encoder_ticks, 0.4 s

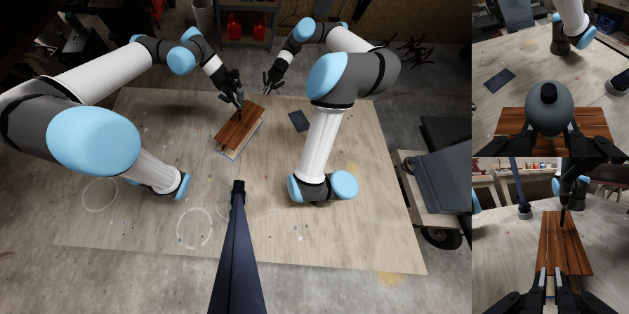R joints 6 35 70 51 60 20, 546 -116 202, -75 44 -50, 50 86 0, 10. L joints 13 -1 108 90 45 -114, 392 27 286, -35 -65 -68, -87 50 -2, 31. Camera -103 4 839, 37 3 -93, 7 -100 0
2111,2450,2849,2631,2726,2272,10,2201,2034,3273,3073,2557,756,31

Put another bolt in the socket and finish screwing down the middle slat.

2132,2423,2937,2699,2709,2287,10,2199,2032,3285,3082,2557,755,10
